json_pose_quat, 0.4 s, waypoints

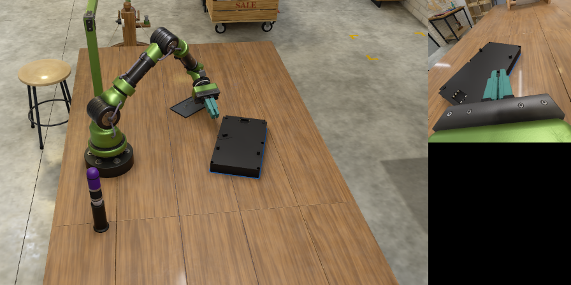R 391 120 862, 24 -89 -39, -97 -26 0, 6. Camera 143 -1389 1902, 13 78 -61, 99 -14 3
{"arm": {"position": [0.391, 0.120, 0.862], "rotation": [0.334, 0.662, -0.508, 0.438], "gripper": 0.006}}

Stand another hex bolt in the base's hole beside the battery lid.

{"arm": {"position": [0.422, 0.109, 0.859], "rotation": [0.253, 0.727, -0.339, 0.541], "gripper": 0.000}}
